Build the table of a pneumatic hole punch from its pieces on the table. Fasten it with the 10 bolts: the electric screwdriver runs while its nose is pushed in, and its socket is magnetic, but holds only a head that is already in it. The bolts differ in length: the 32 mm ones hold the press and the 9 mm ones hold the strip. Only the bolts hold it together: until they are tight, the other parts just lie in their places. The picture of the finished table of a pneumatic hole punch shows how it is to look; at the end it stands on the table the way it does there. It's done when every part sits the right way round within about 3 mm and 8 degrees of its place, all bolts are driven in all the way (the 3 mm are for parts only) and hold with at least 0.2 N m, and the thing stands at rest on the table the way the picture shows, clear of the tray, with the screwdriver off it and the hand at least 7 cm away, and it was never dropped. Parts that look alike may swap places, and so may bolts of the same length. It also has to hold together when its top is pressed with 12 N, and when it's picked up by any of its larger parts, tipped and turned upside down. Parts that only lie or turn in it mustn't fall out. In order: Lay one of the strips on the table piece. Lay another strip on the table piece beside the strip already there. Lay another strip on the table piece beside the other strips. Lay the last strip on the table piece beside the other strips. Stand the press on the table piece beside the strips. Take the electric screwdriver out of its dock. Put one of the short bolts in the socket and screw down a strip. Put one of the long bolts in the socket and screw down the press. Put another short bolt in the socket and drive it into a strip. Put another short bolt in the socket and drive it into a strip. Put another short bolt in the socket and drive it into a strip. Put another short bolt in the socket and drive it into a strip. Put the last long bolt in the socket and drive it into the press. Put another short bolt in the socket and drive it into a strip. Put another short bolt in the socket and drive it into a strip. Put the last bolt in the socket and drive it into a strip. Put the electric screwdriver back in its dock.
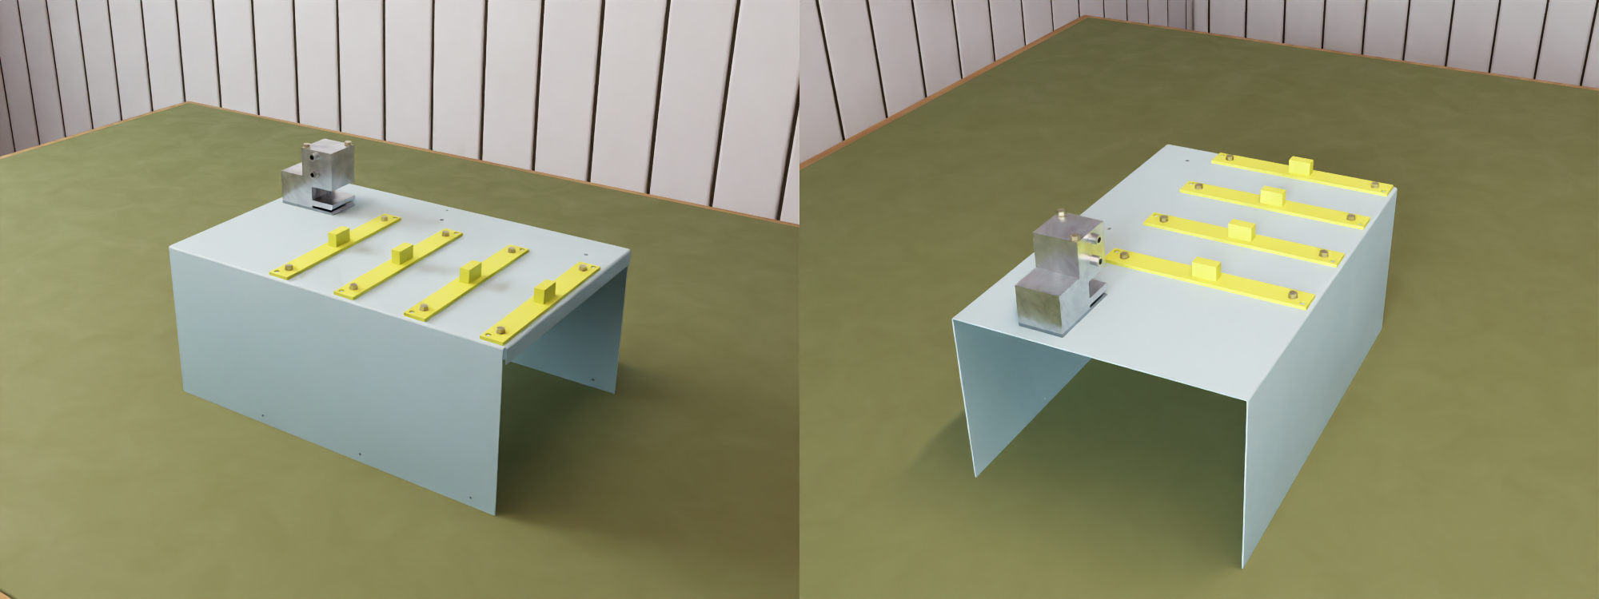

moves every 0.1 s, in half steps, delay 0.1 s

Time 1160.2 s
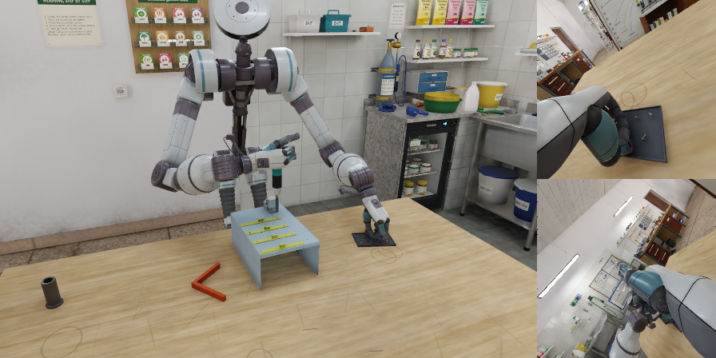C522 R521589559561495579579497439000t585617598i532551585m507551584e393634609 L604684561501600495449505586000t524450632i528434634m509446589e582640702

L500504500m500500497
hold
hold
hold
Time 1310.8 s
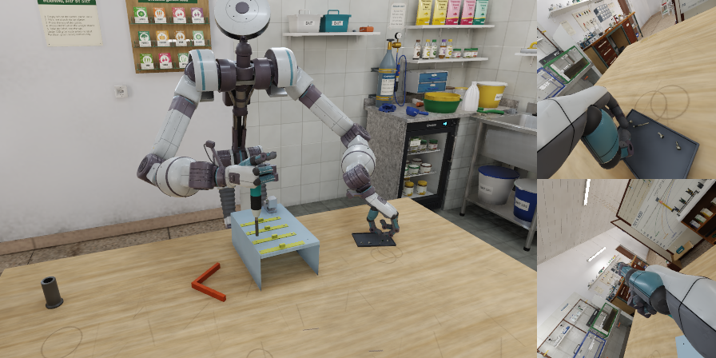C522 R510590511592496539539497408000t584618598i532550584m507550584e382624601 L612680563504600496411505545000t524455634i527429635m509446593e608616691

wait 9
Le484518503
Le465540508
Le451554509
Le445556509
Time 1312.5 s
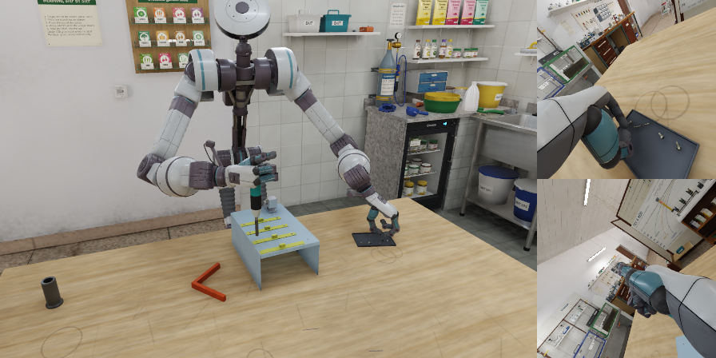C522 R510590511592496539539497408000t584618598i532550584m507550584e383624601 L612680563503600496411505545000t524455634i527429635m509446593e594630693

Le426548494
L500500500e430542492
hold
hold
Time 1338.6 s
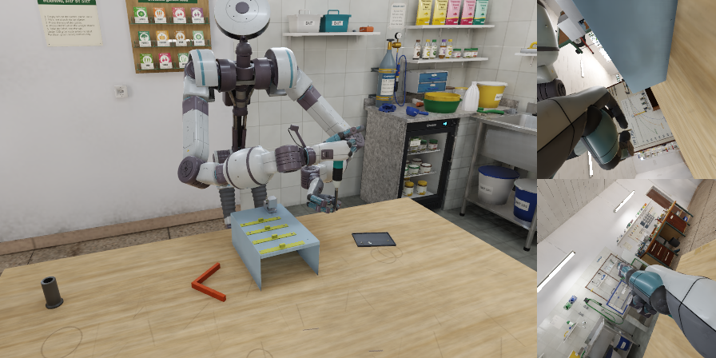C522 R574584562561498579579497439000t584618598i532550584m507550584e427624592 L561642545570512429569515571000t524456634i527428635m509445590e602623698

hold
R500496500
R500492502 Lm500500501
R500486502
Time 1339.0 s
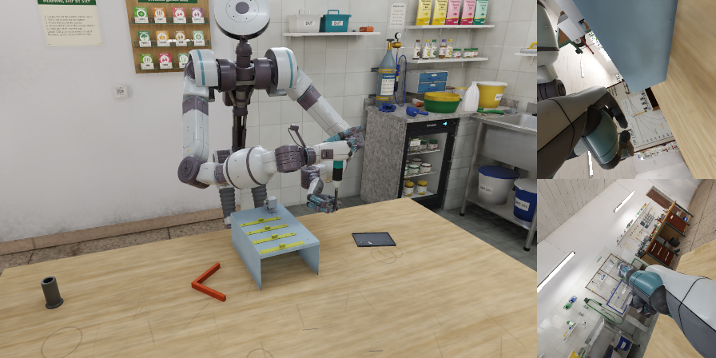C522 R574583562561498579579497439000t584618598i532550584m507550584e427623592 L561642545570512429569515571000t524456634i527428636m508445592e602623698

R500476502e497488488
R500466500e497482484
R498456500
R498448500e495474476
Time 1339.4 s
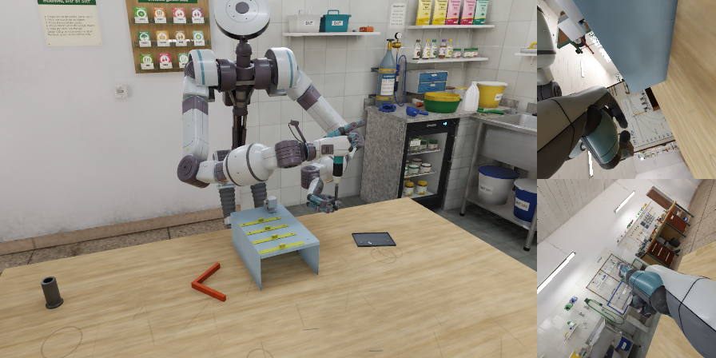C522 R574577562561498579579497439000t584618598i532550584m507550584e427621590 L561642545570512429569515571000t524456634i527428636m508446593e602623698

R496442502
R496442504e493474476
R488448503e487478479 L502500502500498502500
R480462505e479484485 L506502502502496506500t500501500i500499500
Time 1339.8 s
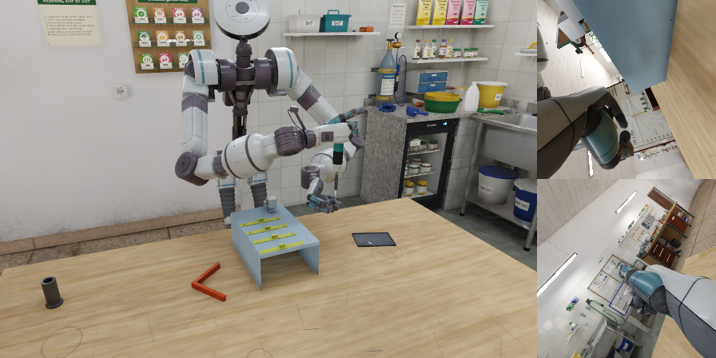C522 R573567563561498579579497439000t584618598i532550584m507550584e427617586 L561642545570512429569515571000t524456634i527428636m508446593e602623698

R470476504 L514504507505494510500t500505500i499495500
R462486506 L522502507507490516500t500508500i499492500e508492500
R458496506 L533508512511484525500t501510501i499490500
R455500507e460506506 L541512514512480531500t501511501i499490500
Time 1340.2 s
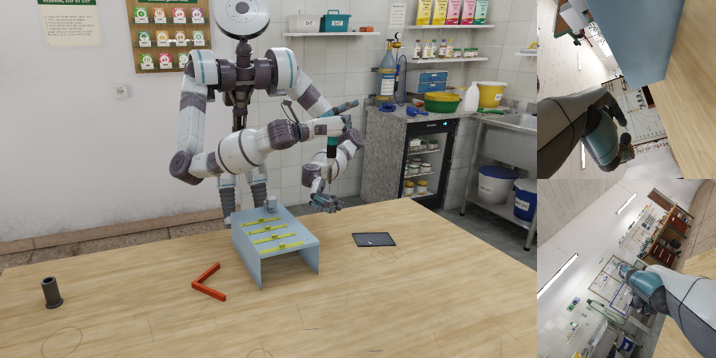C522 R567563564561498579579497439000t584618598i532550584m507550584e422616585 L564644546572521434564518575008t524462634i526421636m508445593e603623698

R455502507e457506508 L547512517514476535500t500511501i499490500
R455504509e457506508 L547514519516474537500t499511502i498490502
R455504507e459506508 L549516521518474539500t497510507i498490507
R455502507e459504508 L551516519518474539500t496510513i497491512
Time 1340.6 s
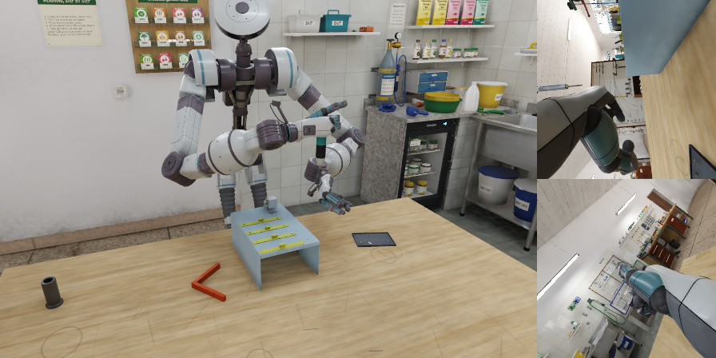C522 R558564565561498579579497439000t584618598i532550584m507550584e413618586 L574648550573545449545524586029t524476636i524408637m508445593e604622699

R455502509e459504510 L553516517518474539500t498509514i498493515
R457502510e459504510 L553516517516474539500t502509510i499491510
R455504507500498500500e459504510 L555514517516474539500t503509505i500492505
R455504507 L555512517518474539500t503511502i500489501
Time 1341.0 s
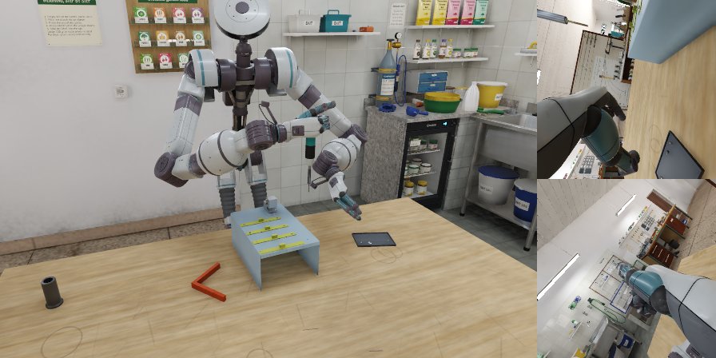C522 R549565567562498579579497438000t584618598i532550584m507550584e405619589 L584652555565569468523522595048t522489652i522395654m508445593e607619700

R455502507 L553512515518474539500t502512501i500488501
R457502508 L551514515518474539500t502513500i500488500
R456502505 L553516519518474539500t497509500i500492500
R456500505 L555514521516474539500t496505500
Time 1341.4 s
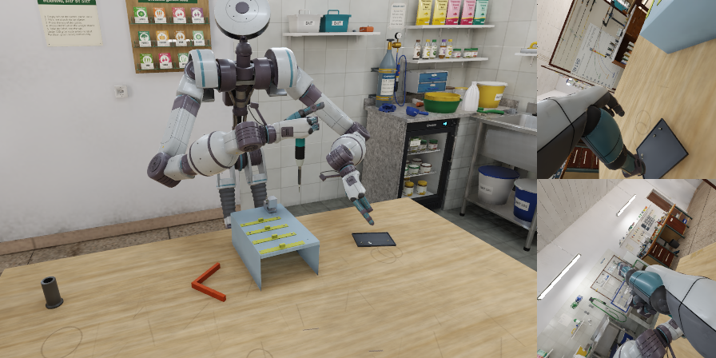C522 R540566568561497579579497439000t584618598i532550584m507550584e397620592 L594656559547587488500514599071t525504653i522379655m508445593e609616699

R455502507 L559516522516474539500e516478501
R455502507 L559518520516474539500
R455502507 L559518518516474537500
R457506508e461500512 L555524517516476537500
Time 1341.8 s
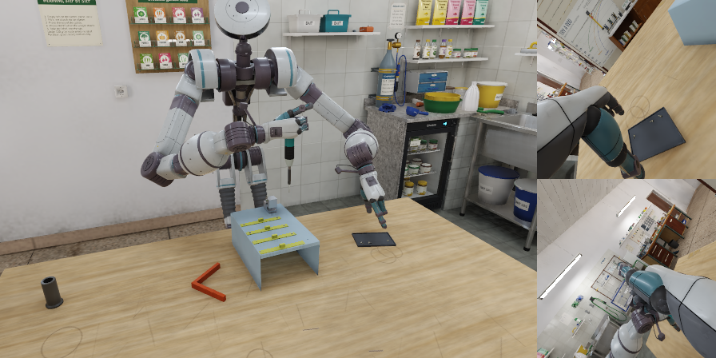C522 R531566569561497579579497439000t584618598i532550584m507550584e389621595 L605660564522597505480500598075t521507653i521377655m508445593e612612700

R459506508 L549524515514478533500
R463508508 L543526513512482529500
R469508508 L532528508509486521500
R476510505 L524528507507492514500
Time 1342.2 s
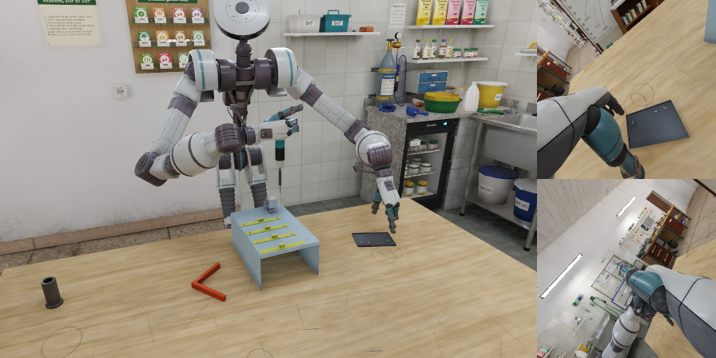C522 R523568571561497579579497439000t584618598i532550584m507550584e382622598 L614665567499599516468485594075t521507653i521377655m508445593e613611698

R484510503 L514522505504496506500
R492508502 L508514502502498502500
R496506502 L502508500
R498504502 L500506500
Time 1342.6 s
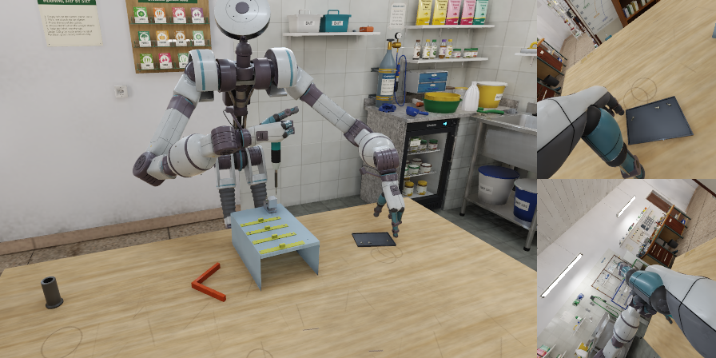C522 R520570571561497579579497439000t584618598i532550584m507550584e379623601 L616669568493598518466481592075t521507653i521377655m508445593e612612698

R500500502498498502500
hold
hold
hold
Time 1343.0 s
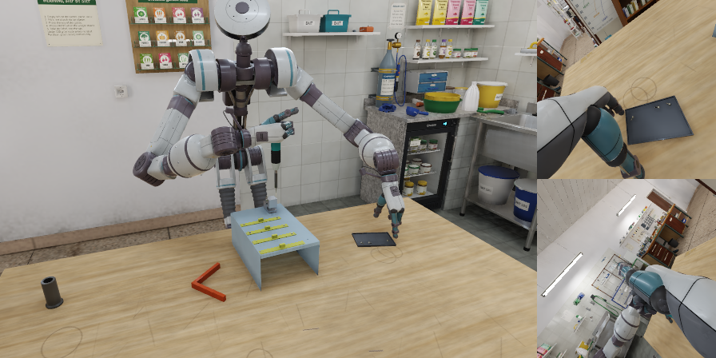C522 R520570572560497580580497440000t584618598i532550584m507550584e379623601 L616670568493598518466481592075t521507653i521377655m508445593e612612697

hold
hold
hold
hold
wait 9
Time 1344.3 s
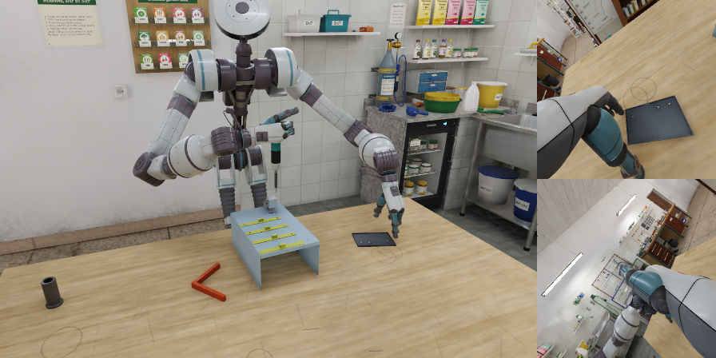C522 R520570572560497580580497440000t584618598i532550584m507550584e379623601 L616670568494598518466481592075t521507653i521377655m508445593e612612697

hold
hold
hold
hold
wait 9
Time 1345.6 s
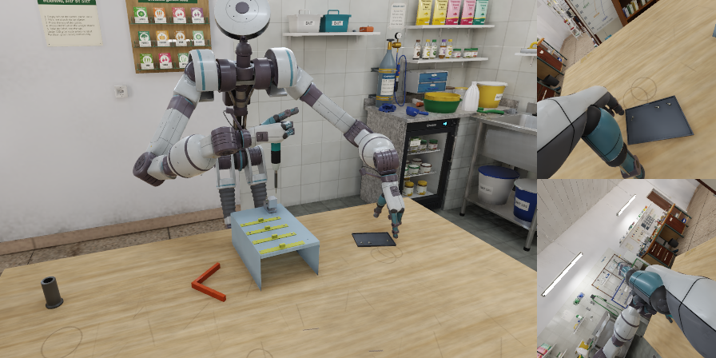C522 R520570572560497580580497440000t584618598i532550584m507550584e379623601 L616670568494598518466481592075t521507653i521377655m508445593e612612697

hold
hold
hold
R500500500
R498502500
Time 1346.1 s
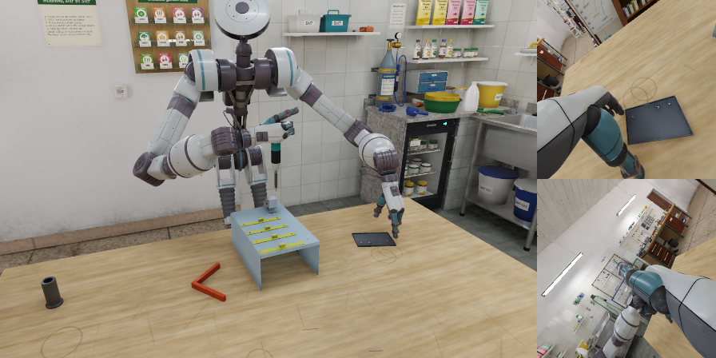C522 R520570572560497580580497440000t584618598i532550584m507550584e379623601 L616670568494598518466481592075t521507653i521377655m508445593e612612697

R498504502
R498508502
R500510502
R500510502
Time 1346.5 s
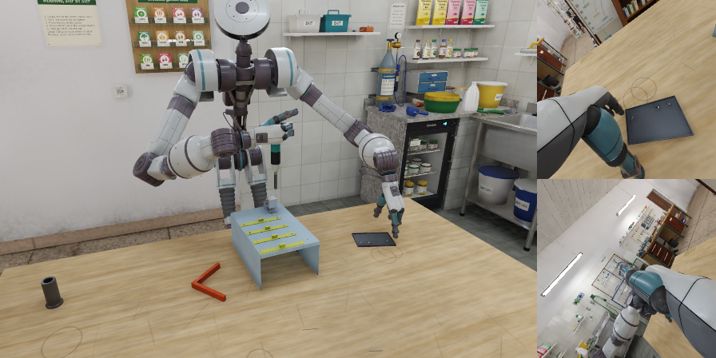C522 R519572572560497580580497440000t584618598i532550584m507550584e379623602 L616670568494598518466481592075t521507653i521377655m508445593e612612697

R500506502
R500504500
R498502500
R498504500
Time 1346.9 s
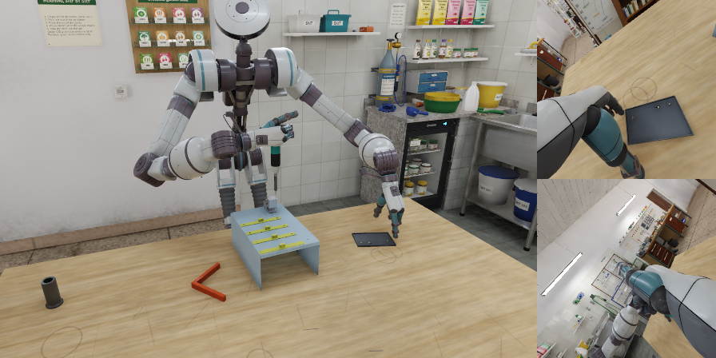C522 R519574572560497580580497440000t584618598i532550584m507550584e379624603 L616670568494598518466481592075t521507653i521377655m508445593e612612697

hold
hold
R500500502
hold
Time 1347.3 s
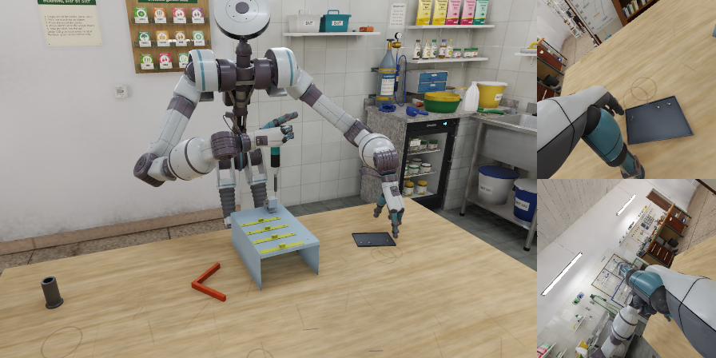C522 R519574572560497580580497440000t584618598i532550584m507550584e379624603 L616670568494598518466481592075t521507653i521377655m508445593e612612697

hold
R500498500
hold
hold
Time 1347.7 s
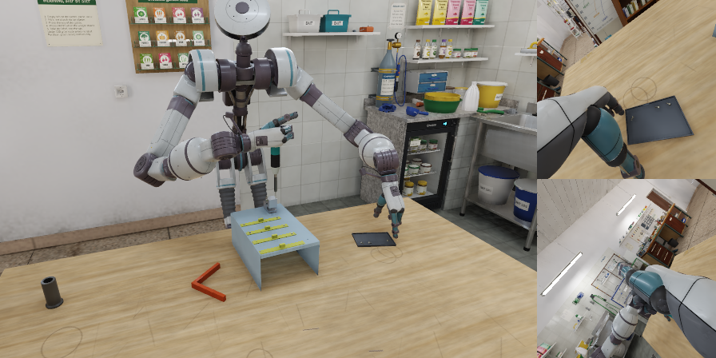C522 R519574572560497580580497440000t584618598i532550584m507550584e379625603 L616670568494598518466481592075t521507653i521377655m508445593e612612697

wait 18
R500500500
R500504500
R500506500
R498506500
hold
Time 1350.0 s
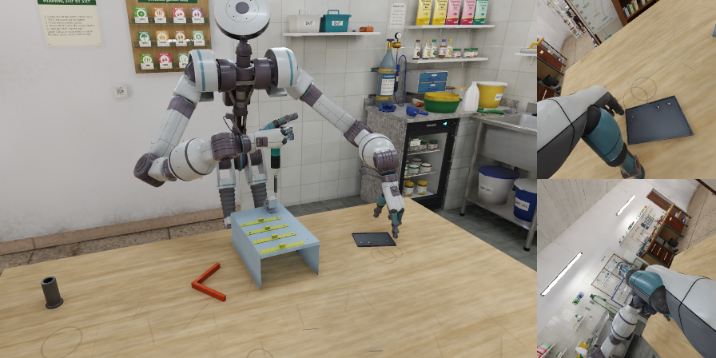C522 R519575572560497580580497440000t584618598i532550584m507550584e379625603 L616670568494598518466481592075t521507653i521377655m508445593e612612697

R500502500
R500502500i500502493
R500504500
R500504500
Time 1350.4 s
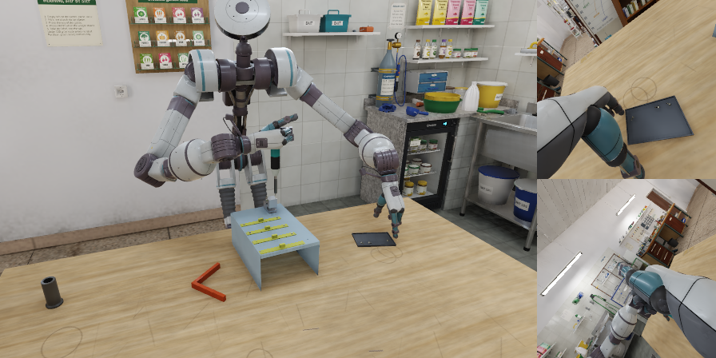C522 R519576572560497580580497440000t584618598i532550583m507550584e379625604 L616670568494598518466481592075t521507653i521377655m508445593e612612697

R500504500
R500504502
hold
R500502500
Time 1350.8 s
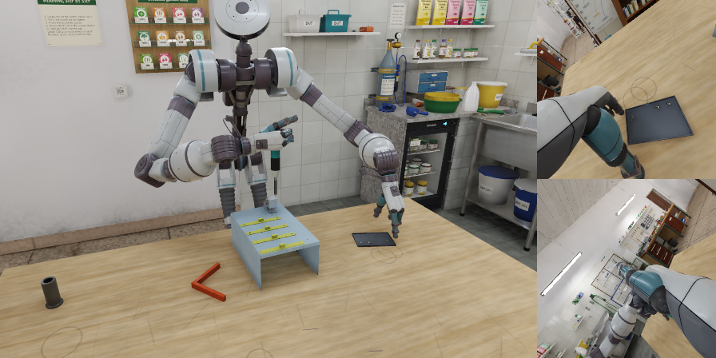C522 R519577572560497580580497440000t584618598i532550583m507550584e379626604 L616670568494598518466481592075t521507653i521377655m508445593e612612697

R500504500
R500504500
R500502500
R500502500
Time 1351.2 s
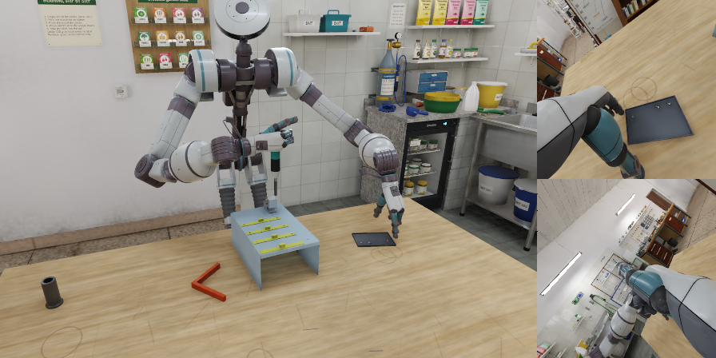C522 R519578572560497580580497440000t584618598i532550583m507550584e379626605 L616670568494598518466481592075t521507653i521377655m508445593e612612697

R500506500
R500506502
R500504502
R500502502
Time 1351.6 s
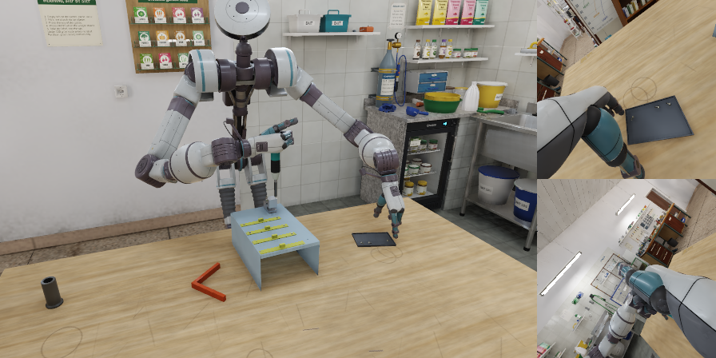C522 R519579572560497580580497440000t584618598i532550583m507550584e379627605 L616670568494598518466481592075t521507653i521377655m508445593e612612697

R498504500
R498504500
R500506500
hold
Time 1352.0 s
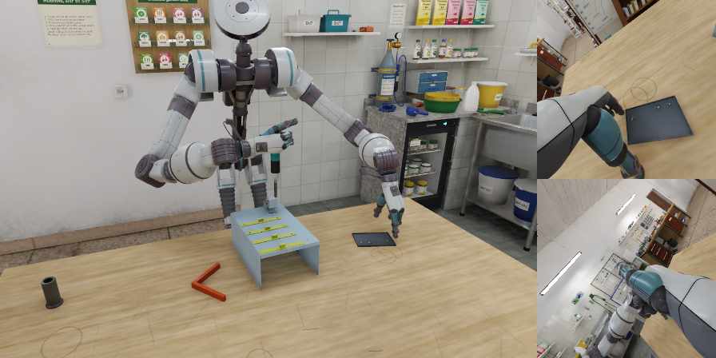C522 R519580572560497580580496440000t584618598i532550583m507550584e379627606 L616670568494598518466481592075t521507653i521377655m508445593e612612697

R500506500
hold
R500506498
hold
hold
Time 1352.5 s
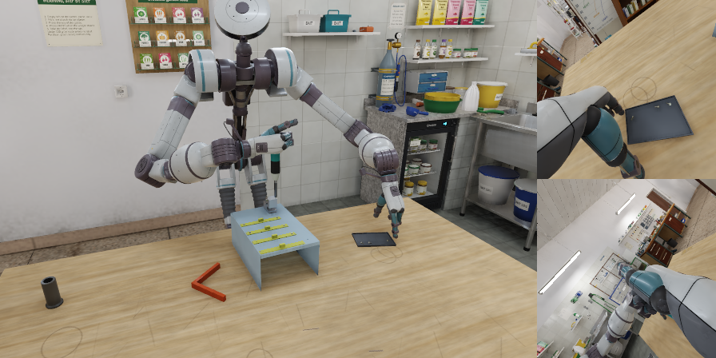C522 R519581572560499580580496440000t584618598i532550583m507550584e379627605 L616670568494598518466481592075t521507653i521377655m508445593e612612697

R500506500
hold
hold
hold
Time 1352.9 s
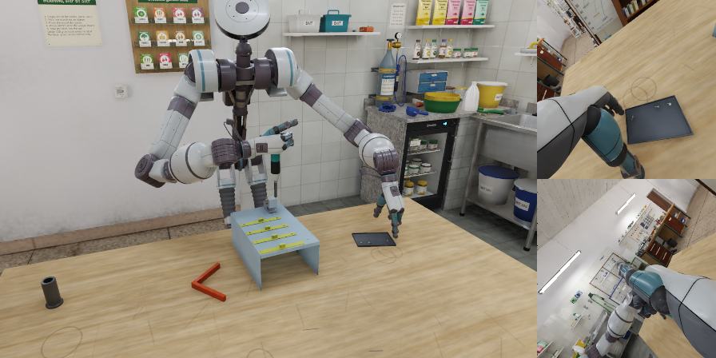C522 R519581572560499580580496440000t584618598i532550583m507550584e379627606 L616670568494598518466481592075t521507653i521377655m508445593e612612697

hold
hold
hold
hold
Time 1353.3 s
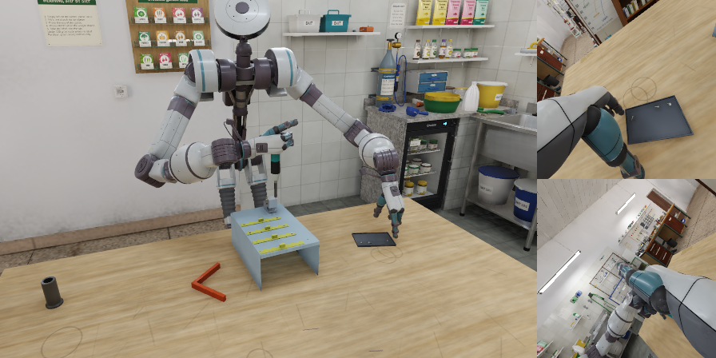C522 R519581572560499580580496440000t584618598i532550583m507550584e379627606 L616670568494598518466481592075t521507653i521377655m508445593e612612697

hold
R500506498e567564554
hold
hold
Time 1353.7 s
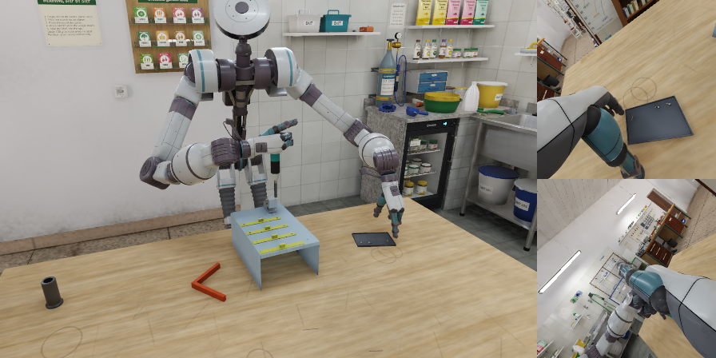C522 R519581572560498580580496440000t584618598i532550583m507550584e382630608 L616670568494598518466481592075t521507653i521377655m508445593e612612697

R500504498
hold
hold
hold
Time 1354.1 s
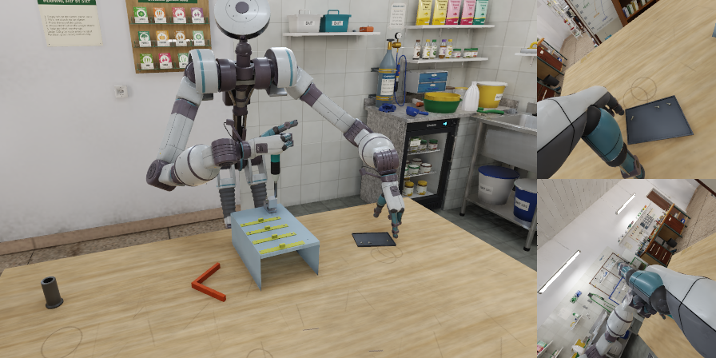C522 R519581572560499580580496440000t584618598i532550583m507550584e387634612 L616670568494598518466481592075t521507653i521377655m508445593e612612697

hold
hold
R500506498
hold
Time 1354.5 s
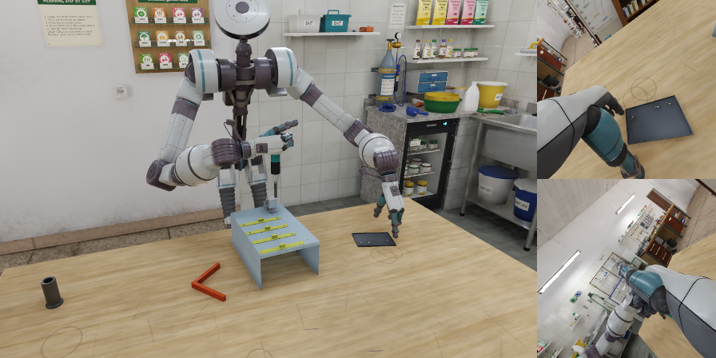C522 R519581572560499580580497440000t584618598i532550583m507550584e387634612 L616670568493598518466481592075t521507653i521377655m508445593e612612697

hold
R500506498
hold
R500508498
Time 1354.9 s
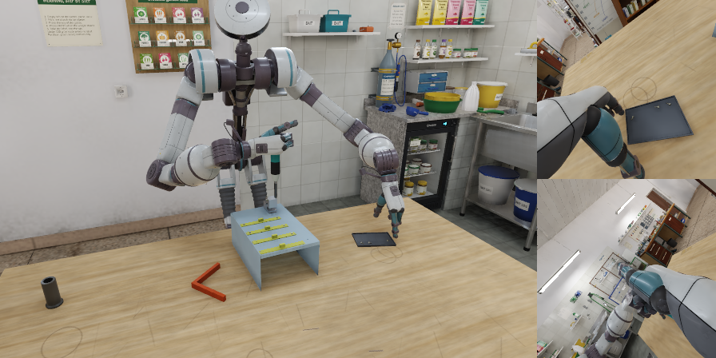C522 R519582572560499580580497440000t584618598i532550583m507550584e387634612 L616670568494598518466481592075t521507653i521377655m508445593e612612697

hold
hold
hold
hold
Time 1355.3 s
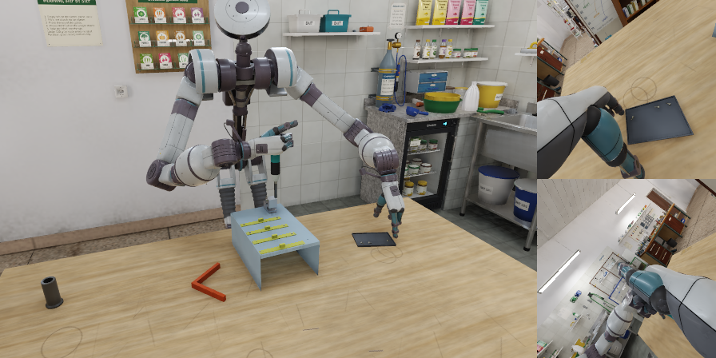C522 R519582572560499580580497440000t584618598i532550583m507550584e387634612 L616670568494598518466481592075t521507653i521377655m508445593e612612697

hold
hold
hold
hold
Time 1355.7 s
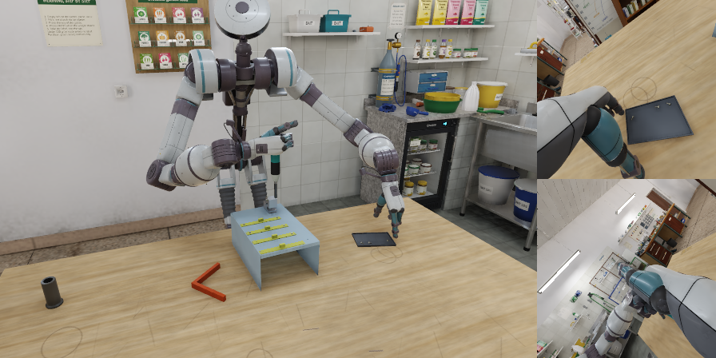C522 R519582572560499580580497440000t584618598i532550583m507550584e387634612 L616670568494598518466481592075t521507653i521377655m508445593e612612697

hold
hold
Re519520519
R500508498e519520519
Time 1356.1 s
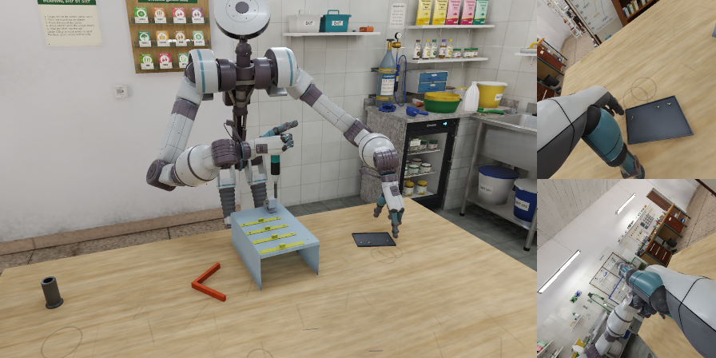C522 R519582572560499580580497440000t584618598i532550583m507550584e387634612 L616670568494598518466481592075t521507653i521377655m508445593e612612697

hold
hold
R500504498
hold
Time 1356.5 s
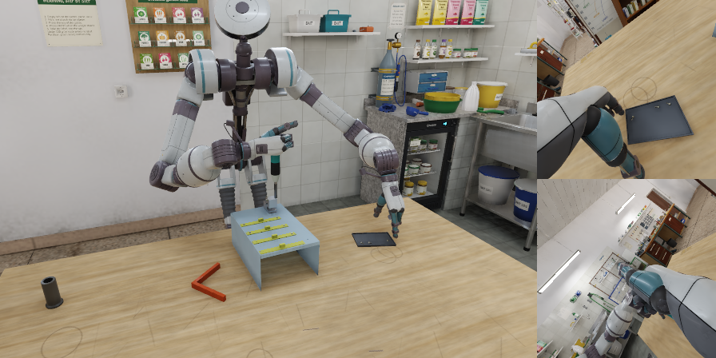C522 R519582572560499580580496440000t584618598i532550583m507550584e389636613 L616670568494598518466481592075t521507653i521377655m508445593e612612697

R500506498
hold
R500508498
hold
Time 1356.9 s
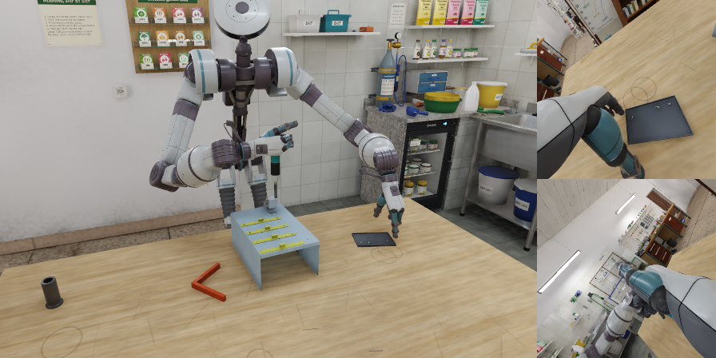C522 R519582572560499580580496440000t584618598i532550583m507550584e389636613 L616670568494598518466481592075t521507653i521377655m508445593e612612697

hold
hold
hold
hold
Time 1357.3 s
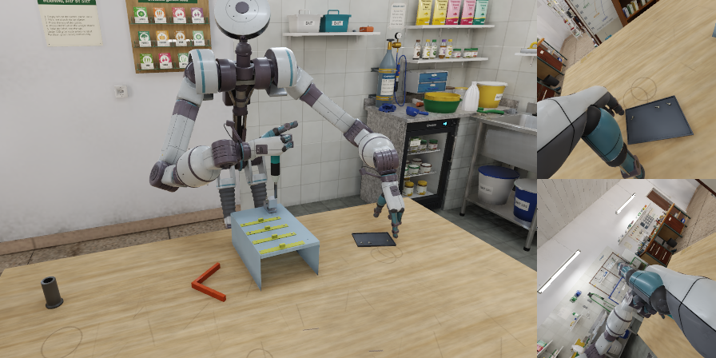C522 R519582572560499580580496440000t584618598i532550583m507550584e389636613 L616670568494598518466481592075t521507653i521377655m508445593e612612697

R500506498
R500508498
hold
hold
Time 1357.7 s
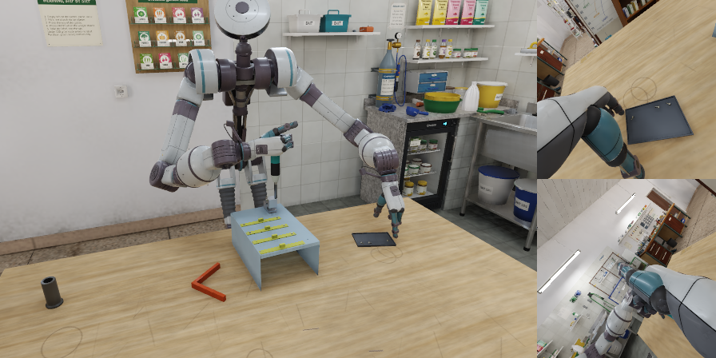C522 R519583572560499580580496440000t584618598i532550583m507550584e389636613 L616670568494598518466481592075t521507653i521377655m508445593e612612697

hold
hold
R500506498i500502493
Rm500503492
